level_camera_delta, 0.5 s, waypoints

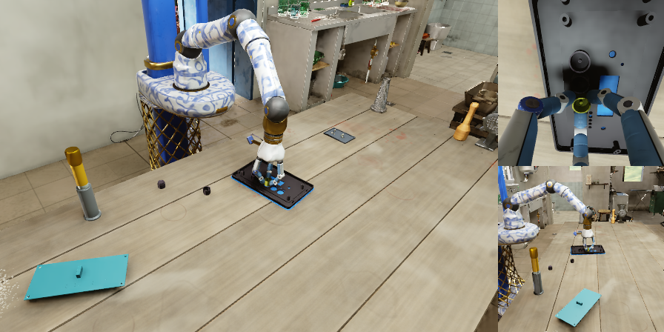R 89 653 869, -4 100 -4, 95 5 32, 19, tips 0 -17 146, 15 8 146, -17 9 145. Base. Camera 679, 2 57 82, 100 -4 0

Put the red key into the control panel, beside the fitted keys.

R499504499505500496485t499509496i490495495m511495494 B500500500
